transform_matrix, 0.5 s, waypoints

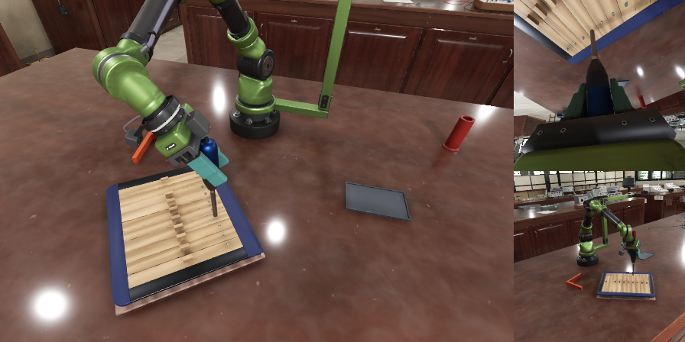R 431 58 170, -18 54 -82, -95 -31 1, 40. Camera 785 231 508, -72 -20 -66, -29 96 2
matrix: 0.245 -0.952 -0.183 0.431 -0.781 -0.306 0.544 0.058 -0.574 0.009 -0.819 0.170; gripper: 0.040

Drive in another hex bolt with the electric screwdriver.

matrix: 0.247 -0.952 -0.183 0.431 -0.779 -0.307 0.547 0.058 -0.577 0.007 -0.817 0.165; gripper: 0.030
